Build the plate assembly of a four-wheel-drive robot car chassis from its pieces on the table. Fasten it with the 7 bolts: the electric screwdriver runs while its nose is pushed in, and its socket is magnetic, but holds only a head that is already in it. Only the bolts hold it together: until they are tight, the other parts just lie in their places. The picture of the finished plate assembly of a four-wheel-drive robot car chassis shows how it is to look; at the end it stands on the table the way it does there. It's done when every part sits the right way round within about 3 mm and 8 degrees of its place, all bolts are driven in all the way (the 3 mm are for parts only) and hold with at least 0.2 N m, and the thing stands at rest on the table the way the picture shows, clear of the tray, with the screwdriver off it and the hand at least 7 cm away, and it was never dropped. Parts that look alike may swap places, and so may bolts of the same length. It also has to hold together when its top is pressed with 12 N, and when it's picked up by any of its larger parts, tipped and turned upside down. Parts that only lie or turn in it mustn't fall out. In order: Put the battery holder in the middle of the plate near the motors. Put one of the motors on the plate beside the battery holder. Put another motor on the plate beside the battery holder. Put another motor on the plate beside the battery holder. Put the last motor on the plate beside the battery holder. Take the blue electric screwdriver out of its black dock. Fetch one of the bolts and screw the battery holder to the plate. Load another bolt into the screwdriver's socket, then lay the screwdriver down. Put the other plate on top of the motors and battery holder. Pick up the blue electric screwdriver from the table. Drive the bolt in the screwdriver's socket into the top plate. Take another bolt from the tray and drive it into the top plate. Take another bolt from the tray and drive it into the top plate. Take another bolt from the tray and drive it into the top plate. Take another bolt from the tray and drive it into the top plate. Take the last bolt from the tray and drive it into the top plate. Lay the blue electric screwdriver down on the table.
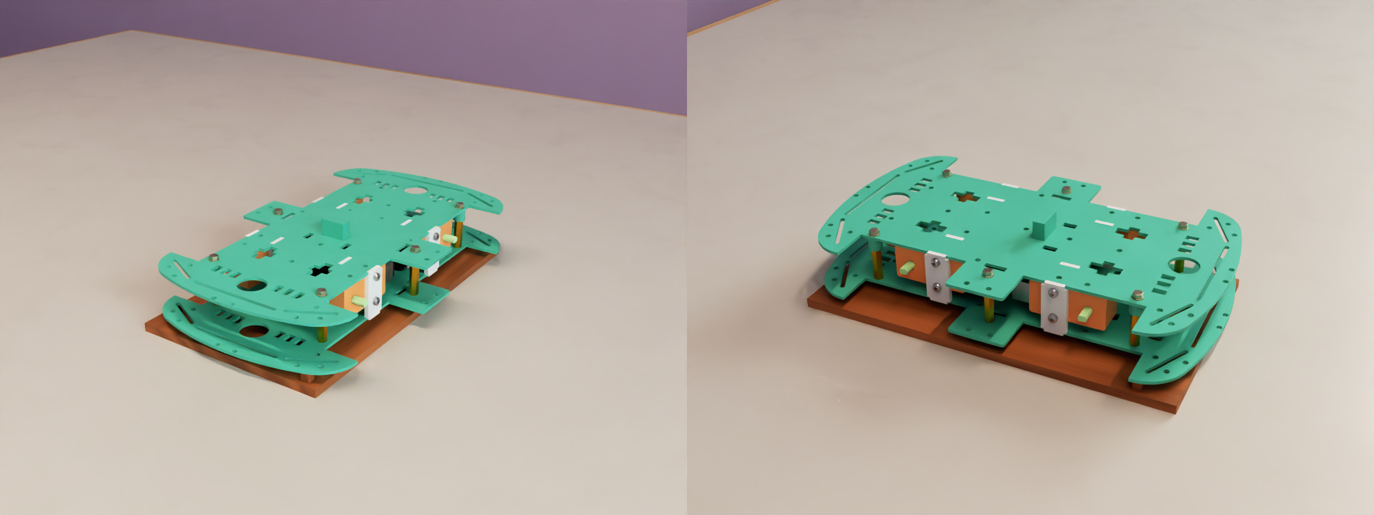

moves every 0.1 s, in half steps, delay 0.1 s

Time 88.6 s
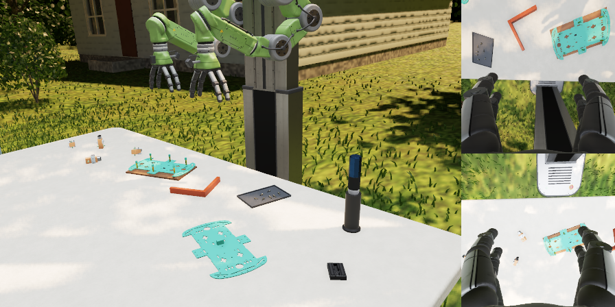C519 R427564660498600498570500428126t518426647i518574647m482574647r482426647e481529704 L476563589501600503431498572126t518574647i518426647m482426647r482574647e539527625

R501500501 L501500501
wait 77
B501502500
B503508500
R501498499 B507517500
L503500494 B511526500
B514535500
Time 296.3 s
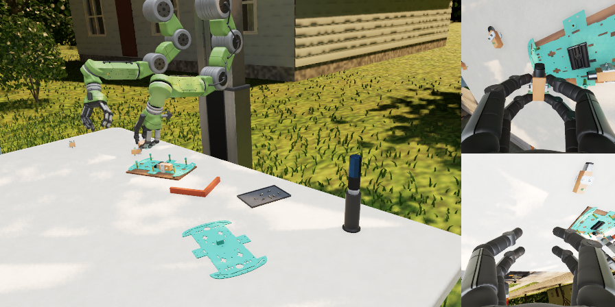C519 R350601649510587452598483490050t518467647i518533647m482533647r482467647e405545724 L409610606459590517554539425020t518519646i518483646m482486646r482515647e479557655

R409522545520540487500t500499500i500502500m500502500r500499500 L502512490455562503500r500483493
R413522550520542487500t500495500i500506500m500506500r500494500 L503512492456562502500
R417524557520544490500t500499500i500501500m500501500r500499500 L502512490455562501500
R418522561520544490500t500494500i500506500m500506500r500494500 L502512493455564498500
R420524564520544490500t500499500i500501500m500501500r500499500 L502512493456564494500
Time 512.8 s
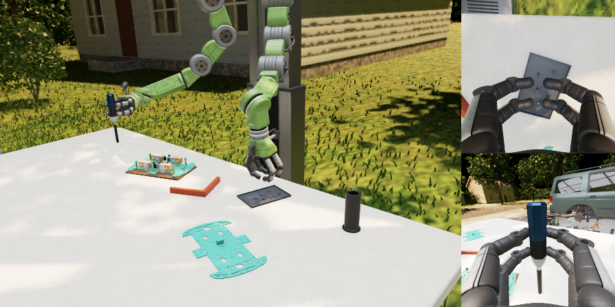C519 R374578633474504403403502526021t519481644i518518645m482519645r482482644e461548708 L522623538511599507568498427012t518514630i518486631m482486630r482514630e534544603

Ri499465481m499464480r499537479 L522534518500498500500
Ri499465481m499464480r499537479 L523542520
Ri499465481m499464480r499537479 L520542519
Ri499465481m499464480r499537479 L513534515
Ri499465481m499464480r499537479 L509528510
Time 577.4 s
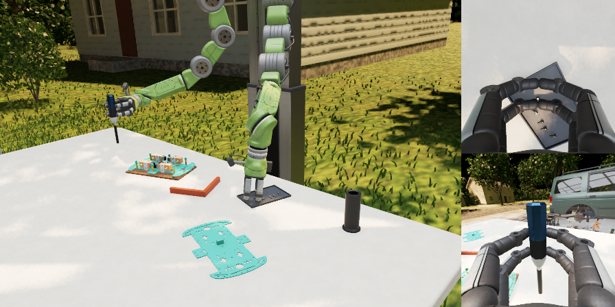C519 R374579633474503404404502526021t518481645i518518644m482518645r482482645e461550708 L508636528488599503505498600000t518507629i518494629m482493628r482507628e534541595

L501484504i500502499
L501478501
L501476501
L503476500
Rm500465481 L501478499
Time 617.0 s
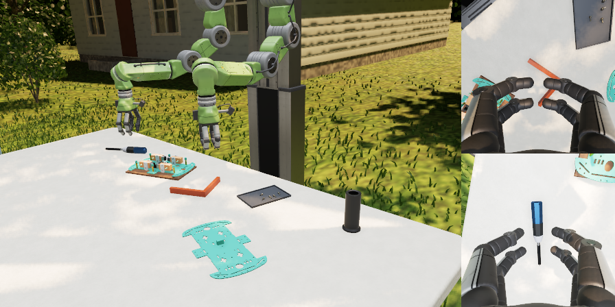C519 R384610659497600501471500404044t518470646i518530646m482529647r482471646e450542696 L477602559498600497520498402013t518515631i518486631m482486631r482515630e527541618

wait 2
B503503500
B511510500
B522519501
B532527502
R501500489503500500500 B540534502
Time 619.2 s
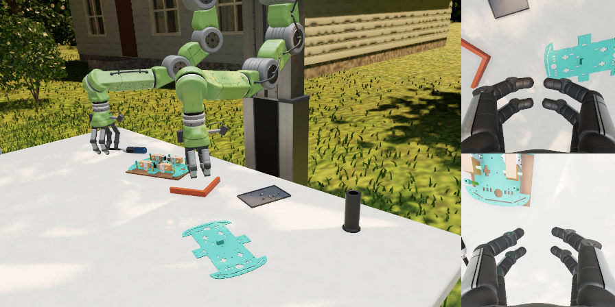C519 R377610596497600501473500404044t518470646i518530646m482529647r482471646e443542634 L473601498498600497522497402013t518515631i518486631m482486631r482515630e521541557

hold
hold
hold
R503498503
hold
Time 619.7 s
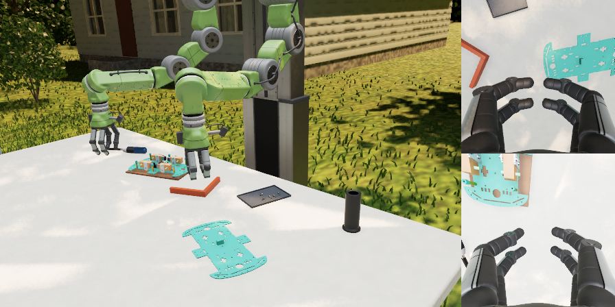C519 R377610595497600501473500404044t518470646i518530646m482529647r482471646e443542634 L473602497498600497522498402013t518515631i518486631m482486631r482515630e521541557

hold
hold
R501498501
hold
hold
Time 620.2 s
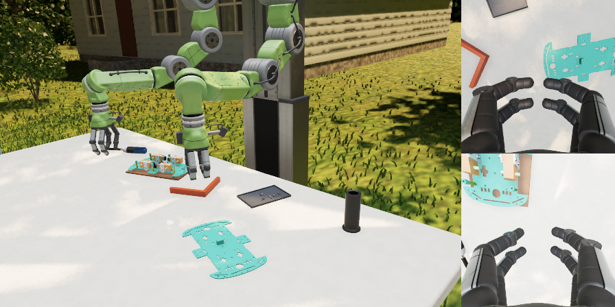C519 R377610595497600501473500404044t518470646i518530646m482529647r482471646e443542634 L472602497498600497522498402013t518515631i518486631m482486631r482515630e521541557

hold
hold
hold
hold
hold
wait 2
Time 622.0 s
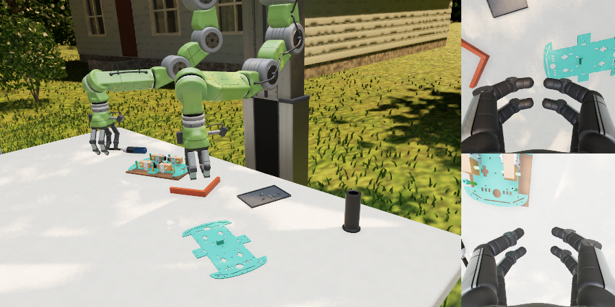C519 R377610595497600501473500404044t518470646i518530646m482529647r482471646e443542634 L472602497498600497522498402013t518515631i518486631m482486631r482515630e521541557

hold
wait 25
Lt500504505i500495505m500495505r500504505
Lt500520514i500479514m500479514r500520514
Lt500541517i500458517m500458517r500542517
Lt500548510i500451510m500451510r500549510
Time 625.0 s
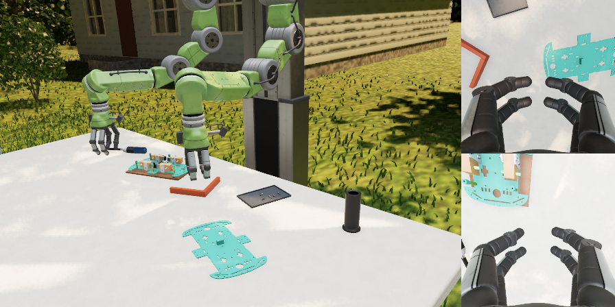C519 R377610595497600501473500404044t518470646i518530646m482529647r482471646e443542634 L472602497498600497522498402027t518522638i518479638m482478638r482521637e521541557

Lt500536501i500467502m500467502r500534502
Lt500519497i500480497m500480497r500520497
Lm500491498r500509498
hold
hold
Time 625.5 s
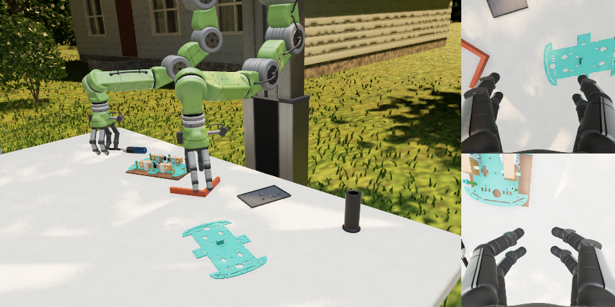C519 R377610595497600501473500404044t518470646i518530646m482529647r482471646e443542634 L472602497498600497522498402126t518573647i518428647m482427647r482572647e521541557

Lt500499500i500501500m500502500r500499500
L501500499500494500500t500498500i500502500r500498500
L505504493500486500500i500501500m500501500
L508510485500472500500t500494500i500505500m500505500r500495500
L511514476500456500500i500505500m500505500r500494500
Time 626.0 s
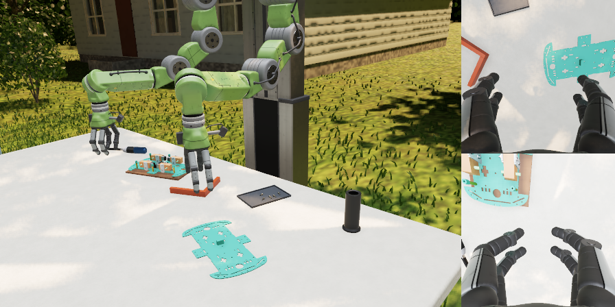C519 R377610595497600501473500404044t518470646i518530646m482529647r482471646e443542634 L473602496498600497526498403126t518572646i518428647m482428647r482572646e521541556

L514518471500446500500t500490500i500510500m500510500r500490500
L517520468500440500500t500496501i500502501m500502501r500497501
L516520467500438500500t500495502i500509502m500509502r500491502
L516520467500436500500t500490502i500518502m500518502r500482502
L516520467499436499500t500489502i500519502m500519502r500481502
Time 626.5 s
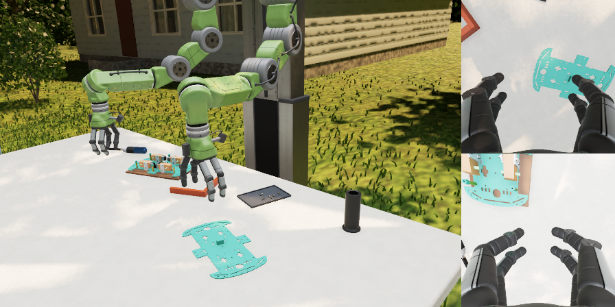C519 R377610595497600501473500404044t518470646i518530646m482529647r482471646e443542634 L476607489500600497567498426110t518563648i518437648m482437648r482562648e520540552

L516518467497436500500t500486500i500521500m500521500r500479500
L516518467497438500500t500490499i500512499m500512499r500488499
L516520467500436500500t500487498i500515497m500515497r500485497
L516520464500434500500t500485496i500515495m500515495r500485495
L519522464499430501500t500481496i500519494m500519494r500481494
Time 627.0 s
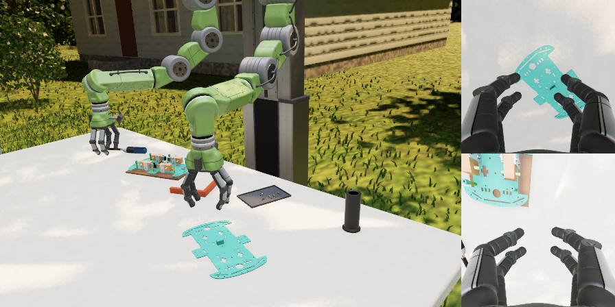C519 R377610595497600501473500404044t518470646i518530646m482529647r482471646e443542634 L480613481502600497596497474063t518543648i518464648m482464648r482535648e518538545

L517522463497430500500t500482496i500517495m500517495r500483495
L517522463499430499500t500483497i500517496m500517496r500483496
L514518468499442499500i500510498m500510498r500490498
L511512479499458501500t500505504i500489505m500489505r500512505
L508506490499476501500t500509504
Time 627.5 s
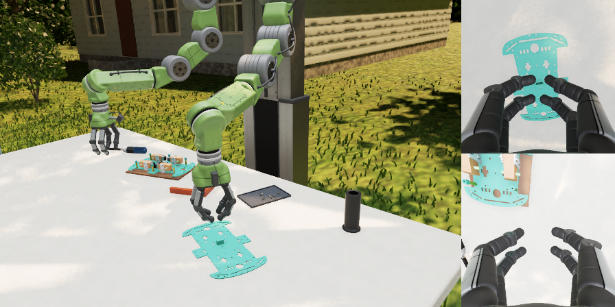C519 R377610595497600501473500404044t518470646i518530646m482529647r482471646e443542634 L483619471504600499594496533010t518516642i518490641m482490641r482510641e517536537

hold
L501498501
hold
hold
hold
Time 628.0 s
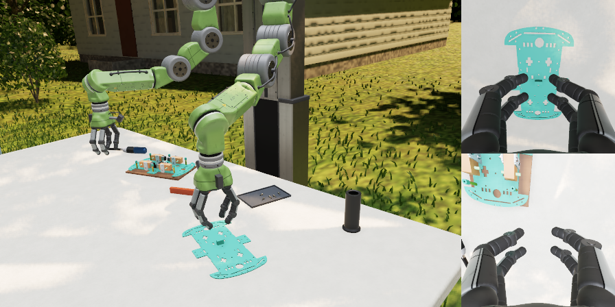C519 R377610595497600501473500404044t518470646i518530646m482529647r482471646e443542634 L484620470504600499591497542033t518525646i518476647m482475647r482525646e517535535

hold
hold
hold
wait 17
L501504501
L500510503
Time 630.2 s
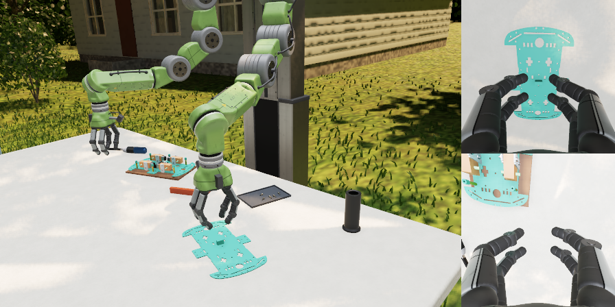C519 R377610595497600501473500404044t518470646i518530646m482529647r482471646e443542634 L484620470504600499591497542033t518525646i518475647m482475647r482525646e517535535

L500520503
L501528504
L500530503
L503530503
L501522501
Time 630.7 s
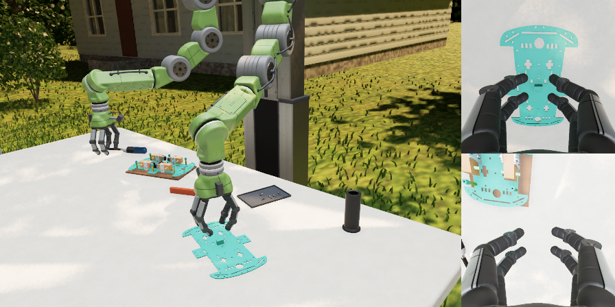C519 R377610595497600501473500404044t518470646i518530646m482529647r482471646e443542634 L484625470504600499591497542033t518525646i518475647m482475647r482525646e516536534

L503514503
L500504503
hold
L501498501
hold
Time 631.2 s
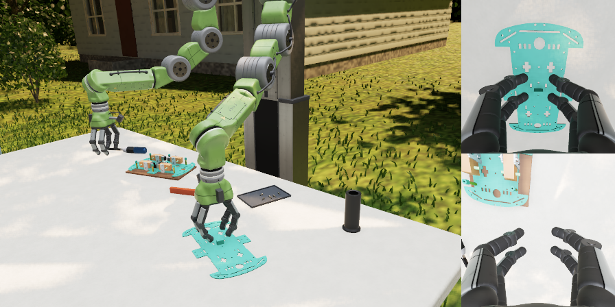C519 R377610595497600501473500404044t518470646i518530646m482529647r482471646e443542634 L484629471504600499591497542033t518525646i518475647m482475647r482525646e516537534

hold
L501498501500498500500
hold
hold
hold
hold
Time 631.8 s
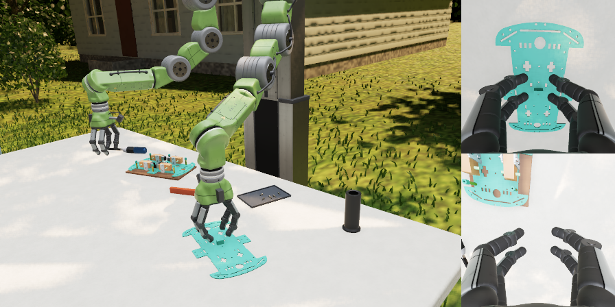C519 R377610595497600501473500404044t518470646i518530646m482529647r482471646e443542634 L484629470504600499590497543033t518525646i518475647m482475647r482525646e516537533

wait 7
L501500501
L503504503
L503508503
L504512502
L503512500
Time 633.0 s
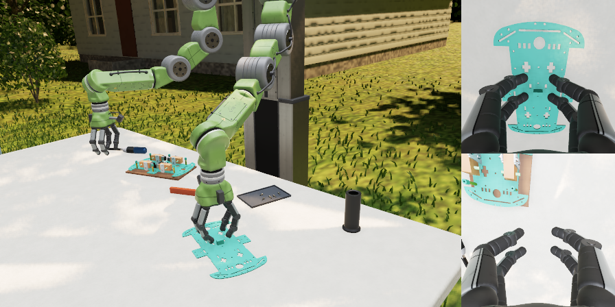C519 R377610595497600501473500404044t518470646i518530646m482529647r482471646e443542634 L484630470504600499590497543033t518525646i518475647m482475647r482525646e516537533

L503514503
L500510503
L501508504
hold
hold
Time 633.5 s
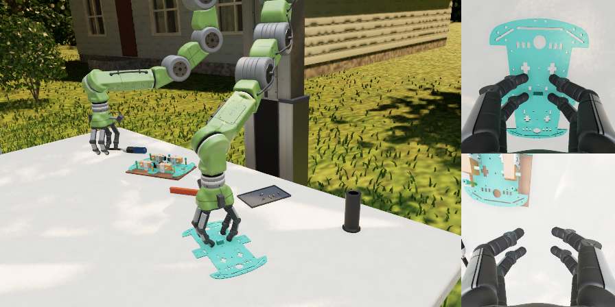C519 R377610595497600501473500404044t518470646i518530646m482529647r482471646e443542634 L484633470504600498590497543033t518525646i518476646m482476646r482525646e515537532

Li500498500m500498500
Lt500495500i500504500m500504500r500495500
L501504504500498500500
hold
Lt500497499i500506499m500505499r500495499
Lt500491497i500513496m500513496r500487496
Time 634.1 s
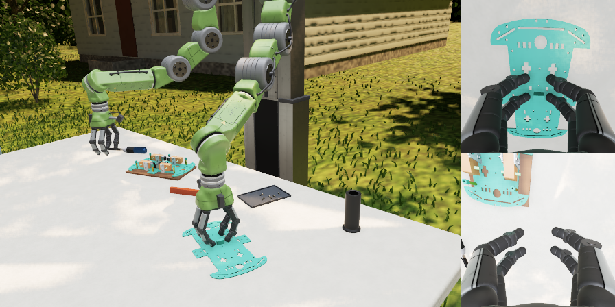C519 R377610595497600501473500404044t518470646i518530646m482529647r482471646e443542634 L484633470503600498590498544025t518520646i518479646m482479646r482521646e515537532

Lt500489497i500516495m500516495r500484495
Lt500489496i500515494m500515494r500485494
Lt500493497i500510496m500515494r500485494
Lt500496498i500506498m500516494r500484494
L501498501t500496498i500506497m500517493r500483493
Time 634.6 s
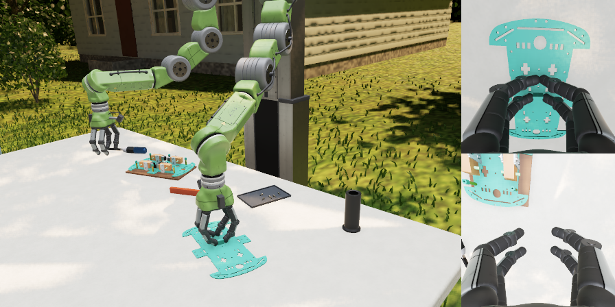C519 R377610595497600501473500404044t518470646i518530646m482529647r482471646e443542634 L484633471504600498590497544000t518508642i518496641m482486645r482514644e515538532

hold
Li500506497
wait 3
Lt500499500i500501500m500513495r500488495
Lt500506504i500491506m500496502r500504502
Lt500503504i500494506
L503500503t500501503i500497504
Lt500497501i500503501
Lt500496500i500504500
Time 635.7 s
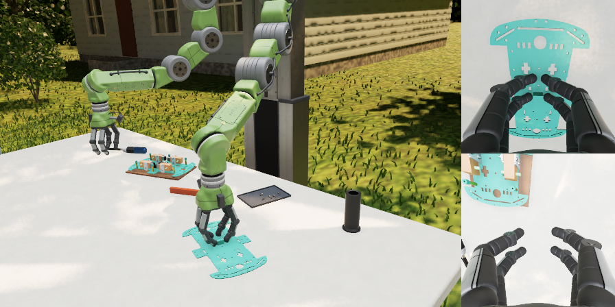C519 R377610595497600501473500404044t518470646i518530646m482529647r482471646e443542634 L484633470504600498590498544005t518511647i518490646m482483646r482518646e515537532

Lt500495500i500505500
Lt500495500
Lt500498499i500503499m500504499r500496499
Lt500492496i500513494m500513496r500487496
Lt500486493i500521489m500521492r500479492
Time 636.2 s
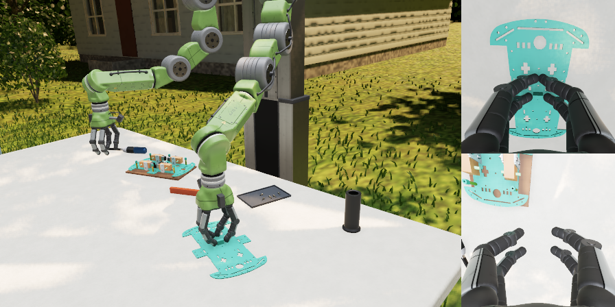C519 R377610595497600501473500404044t518470646i518530646m482529647r482471646e443542634 L484633470504600498590498544000t518507647i518494647m482484646r482516646e515537532

Lt500485492i500523487m500522490r500478490
Lt500485492
Li500521488
hold
hold
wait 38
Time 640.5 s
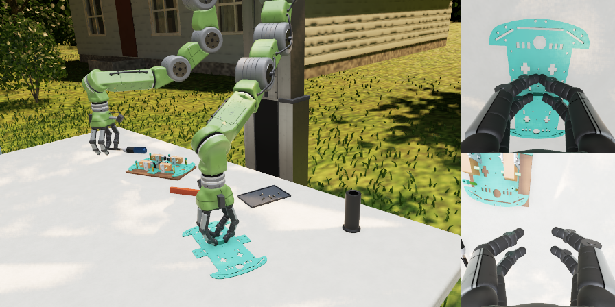C519 R377610595497600501473500404044t518470646i518530646m482529647r482471646e443542634 L484633470504600498590497544000t518506646i518496646m482486646r482514645e515537532

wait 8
L501498501
L501494501
L501484501
L501470501
L501456501
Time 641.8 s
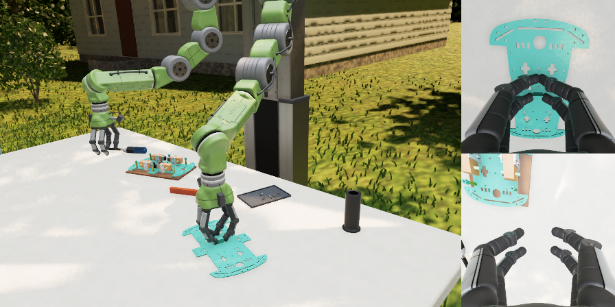C519 R377610595497600501473500404044t518470646i518530646m482529647r482471646e443542634 L484631470504600498590497544000t518506646i518496646m482486646r482514645e516537533

L501444501
L501436501
L501432501
L499432501500500500500
L499440501
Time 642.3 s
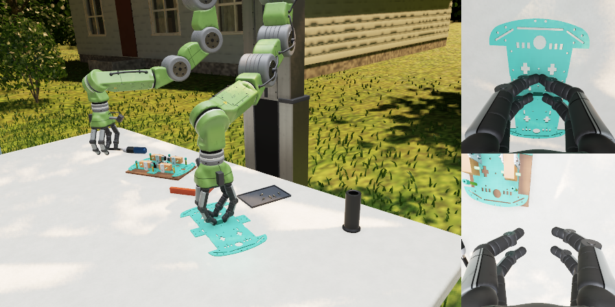C519 R377610595497600501473500404044t518470646i518530646m482529647r482471646e443542634 L484616470504600498590498544000t518506646i518496646m482486646r482514645e518535537

L499456501
L500472503
L503486503
hold
hold
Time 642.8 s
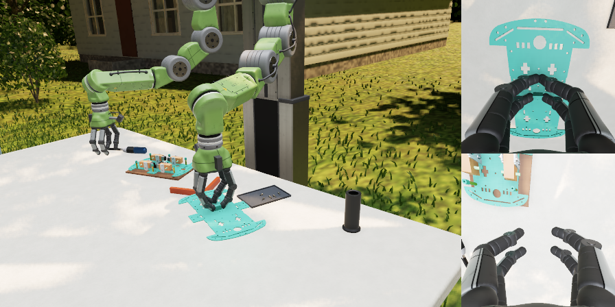C519 R377610595497600501473500404044t518470646i518530646m482529647r482471646e443542634 L484608471504600498590498544000t518506646i518496646m482486646r482514645e518533538

hold
hold
hold
hold
hold
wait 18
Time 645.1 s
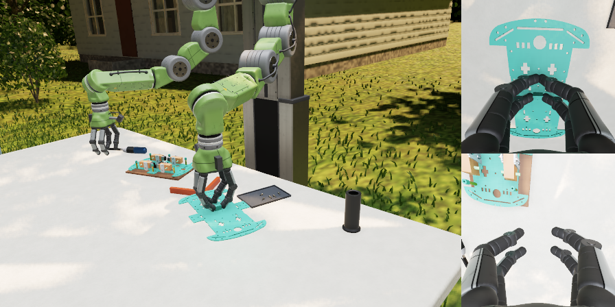C519 R377610595497600501473500404044t518470646i518530646m482529647r482471646e443542634 L484608471504600498590498544000t518506646i518496646m482486646r482514645e518533538

hold
hold
hold
hold
hold
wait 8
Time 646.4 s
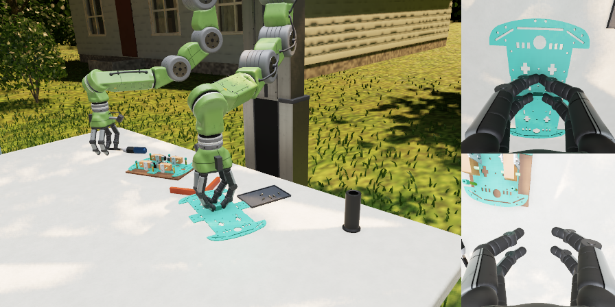C519 R377610595497600501473500404044t518470646i518530646m482529647r482471646e443542634 L484608471504600498590498544000t518506646i518496646m482486646r482514645e518533538

hold
hold
hold
hold
hold
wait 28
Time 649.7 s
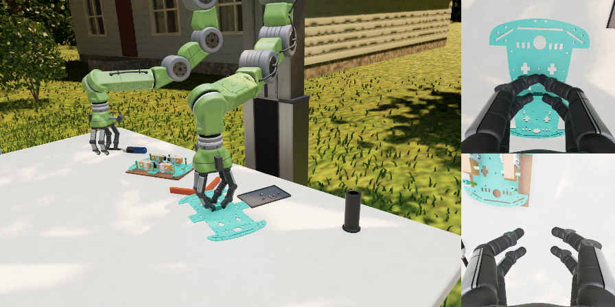C519 R377610595497600501473500404044t518470646i518530646m482529647r482471646e443542634 L484608471504600498590498544000t518506646i518496646m482486646r482514645e518533538

hold
hold
hold
hold
hold
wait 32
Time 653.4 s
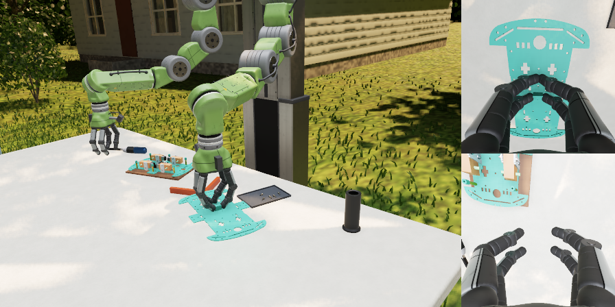C519 R377610595497600501473500404044t518470646i518530646m482529647r482471646e443542634 L484608471504600498590498544000t518506646i518496646m482486646r482514645e518533538

hold
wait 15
B499499500
B493494500
L500498503 B484486500
B473477500
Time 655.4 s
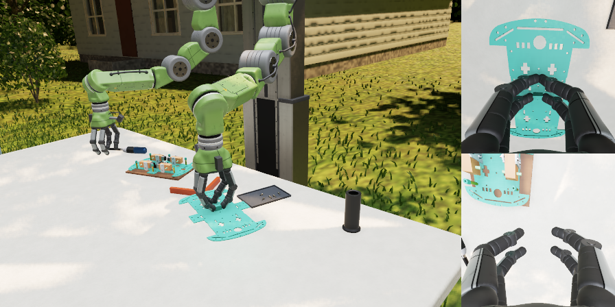C519 R377610597497600502473501404044t518470646i518530646m482529647r482471646e443542635 L484609472504600499590497544000t518506646i518496646m482486646r482514645e518533539

B464469500
B457463499
B452458499
B450456499
B450457500
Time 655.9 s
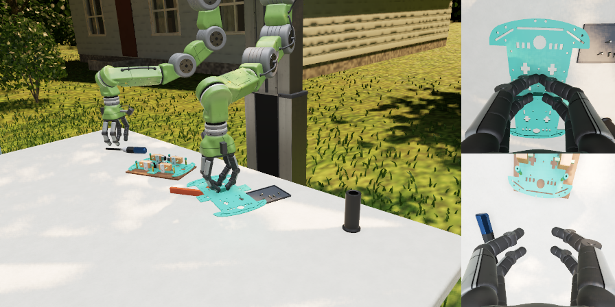C519 R380610625497600501472500404044t518470646i518530646m482529647r482471646e446542660 L487608500504600498590498544000t518506646i518496646m482486646r482514645e521533564

B453460500
B458464500
B466470500
B475478500
L502502496 B485487499
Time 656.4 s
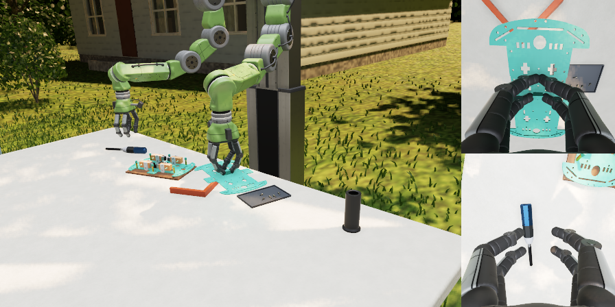C519 R383610653497600501472500404044t518470646i518530646m482529647r482471646e449542689 L490608529504600498590498544000t518506646i518496646m482486646r482514645e524533593

hold
hold
hold
hold
hold
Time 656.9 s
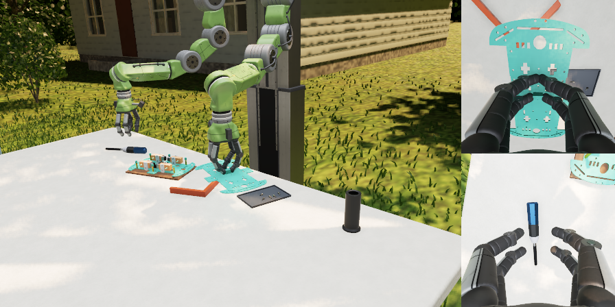C519 R383610655497600502472501404044t518470646i518530646m482529647r482471646e449542694 L490609530504600498590497544000t518506646i518496646m482486646r482514645e524533598

hold
hold
hold
hold
hold
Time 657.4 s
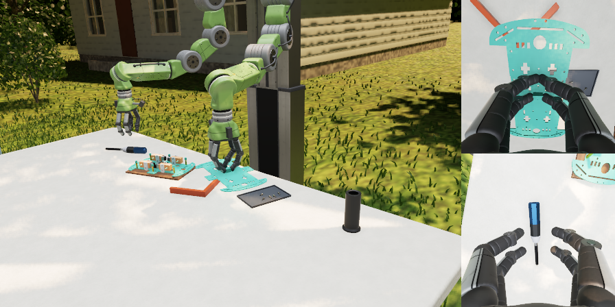C519 R383610657497600501472500404044t518470646i518530646m482529647r482471646e449542695 L490608531504600498590498543000t518506646i518496646m482486646r482514645e524533598

hold
hold
hold
hold
hold
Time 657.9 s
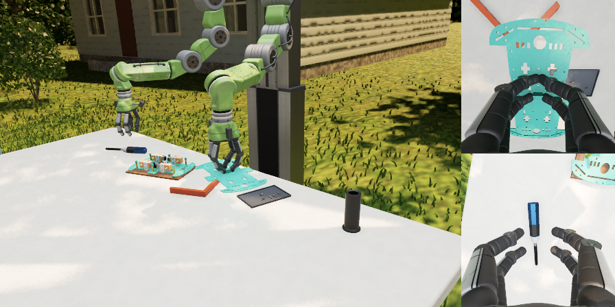C519 R383610656497600501472500404044t518470646i518530646m482529647r482471646e449542695 L490608531504600498590498543000t518506646i518496646m482486646r482514645e524533598

hold
hold
hold
hold
hold
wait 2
